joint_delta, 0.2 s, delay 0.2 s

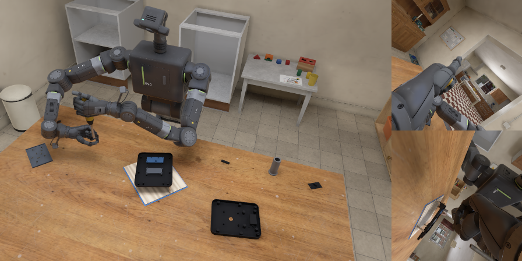R joints 66 54 -79 80 150 -85 167, 430 -168 129, 23 95 -23, -97 19 -15, 0, tips 17 42 106, 20 50 108, 7 44 66, -10 42 59, -21 40 54. L joints 54 3 -47 100 56 -27 80, 443 -210 403, -30 -95 10, -95 29 -15, 0, tips 66 -95 79, 22 -46 80, 5 -41 78, -11 -42 77, -29 -48 75. Torso joints 263. Base. Camera 1317 509 1126, -75 -17 -65, -28 96 7

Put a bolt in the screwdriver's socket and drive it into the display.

R493515467597596667555500t502511493i502490493m500500500r500500499l500500500 L545451462398468553518500t499499501i500501496m500500495r500499497l500500499 B500500500
